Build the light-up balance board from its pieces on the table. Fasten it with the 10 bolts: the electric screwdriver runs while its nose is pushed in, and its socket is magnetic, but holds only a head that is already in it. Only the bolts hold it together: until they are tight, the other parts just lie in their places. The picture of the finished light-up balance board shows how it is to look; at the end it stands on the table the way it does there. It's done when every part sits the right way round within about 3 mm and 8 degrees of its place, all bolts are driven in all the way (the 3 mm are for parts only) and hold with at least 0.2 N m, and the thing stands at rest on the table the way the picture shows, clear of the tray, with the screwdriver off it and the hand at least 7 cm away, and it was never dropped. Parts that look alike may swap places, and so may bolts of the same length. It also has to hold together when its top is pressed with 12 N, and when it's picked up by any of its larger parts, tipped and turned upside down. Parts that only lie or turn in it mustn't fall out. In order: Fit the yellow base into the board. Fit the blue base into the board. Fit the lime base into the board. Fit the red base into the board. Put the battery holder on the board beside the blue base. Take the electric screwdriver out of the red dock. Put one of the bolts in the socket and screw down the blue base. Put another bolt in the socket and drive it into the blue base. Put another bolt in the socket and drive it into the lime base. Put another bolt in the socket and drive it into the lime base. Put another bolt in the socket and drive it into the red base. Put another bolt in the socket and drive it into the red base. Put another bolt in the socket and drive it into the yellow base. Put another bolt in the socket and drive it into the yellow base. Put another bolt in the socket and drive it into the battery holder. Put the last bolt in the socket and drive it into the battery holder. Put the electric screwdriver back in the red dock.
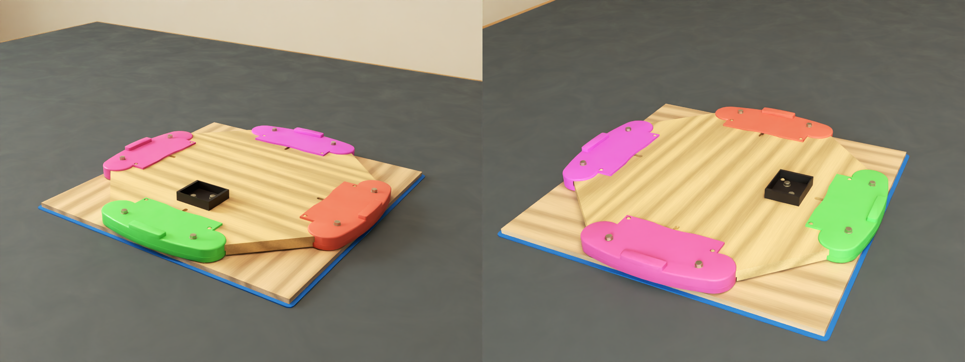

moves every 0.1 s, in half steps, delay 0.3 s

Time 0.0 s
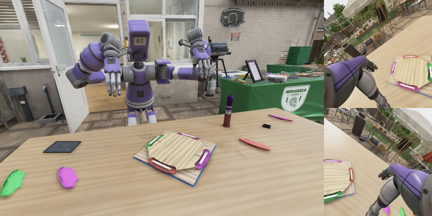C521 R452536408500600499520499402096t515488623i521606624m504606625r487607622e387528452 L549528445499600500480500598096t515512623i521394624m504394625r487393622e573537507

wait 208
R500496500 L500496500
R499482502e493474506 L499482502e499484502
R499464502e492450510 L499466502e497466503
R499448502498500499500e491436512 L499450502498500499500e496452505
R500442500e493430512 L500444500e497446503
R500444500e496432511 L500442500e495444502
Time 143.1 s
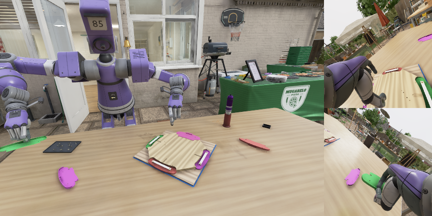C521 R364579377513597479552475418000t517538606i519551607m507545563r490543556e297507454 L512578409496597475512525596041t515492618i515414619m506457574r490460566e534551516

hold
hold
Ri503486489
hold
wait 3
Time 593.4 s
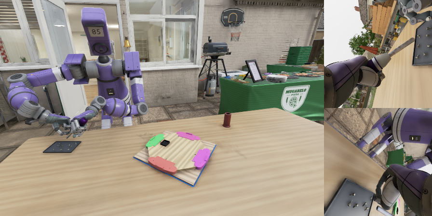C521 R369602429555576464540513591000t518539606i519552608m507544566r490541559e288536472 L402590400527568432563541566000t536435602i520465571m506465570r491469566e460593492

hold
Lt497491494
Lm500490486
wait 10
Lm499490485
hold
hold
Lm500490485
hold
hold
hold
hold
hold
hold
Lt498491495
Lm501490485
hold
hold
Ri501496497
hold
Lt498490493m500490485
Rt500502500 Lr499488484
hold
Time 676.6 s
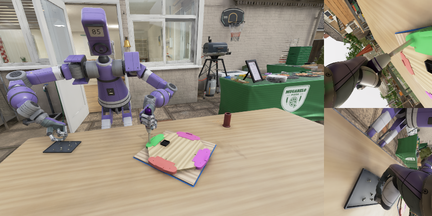C521 R363606418542571443553532579000t517540606i520550607m506544567r490541559e287532473 L493576399565509425576496565000t536437603i520464571m505465570r491469565e514567516

hold
Lm500490486r499487490
hold
hold
hold
hold
hold
hold
Lr499488489
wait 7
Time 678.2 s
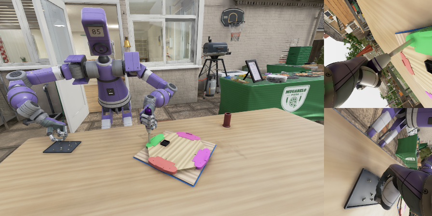C521 R363606418542571443553532579000t517540606i520550607m506544567r490541559e287532473 L493576399565510425576496565000t536437603i520464571m505465570r491469564e514567516

Lr499487490
hold
hold
hold
hold
Li501492486
hold
Lm501490485
hold
hold
hold
hold
hold
Li502492486
Lm500490486
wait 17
Lm500490486
hold
hold
hold
hold
hold
hold
hold
hold
hold
Li501492486
hold
hold
hold
hold
hold
hold
hold
Li502492486
hold
hold
hold
hold
hold
L499504502
L499500502
L499492502
L498484499
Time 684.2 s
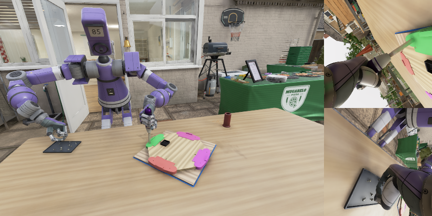C521 R363606418542571443553532579000t517540606i520550607m506544567r490541559e287532473 L493576399565509425576496565000t536437603i520464571m505465570r491469565e514567516

L498472499
Rt501502499i500499499 L493464502501500503500
R498500499500502500500t500498500i499504500m500500502r500499503 L484464503502502507500
R499500497504512500500t500493501i498510501r500499505 L466474504504506518500
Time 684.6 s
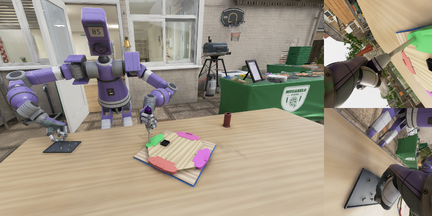C521 R363606417542571443553532579000t517540606i520550607m506544567r490541559e287532473 L493572398565509425576496565000t536437603i520464571m506465570r491469565e515565516

R500500494511524500500t500491502i498511501m500500507r500499506 L449492506505510532500
R499500491517536500500t500494501 L428510509507514543500
R499498487523548500500t500497500m500500505 L411520509508518552500
R497498484527556502500i500501500r500500501e504490491 L400522510509520557500
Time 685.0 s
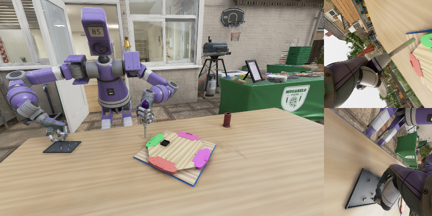C521 R362606417537573442559529575001t517535607i518558608m506543569r490540564e287532473 L487568399561517422578504562000t536437603i520464571m506465570r491469565e516564514

R498498482527558502500 L398524509509518557500
R498498482528560500500 L398526509509518555500e465542491
R496498482529562498500 L405528507507518554500
R496498482527564495500 L421524507508516548500
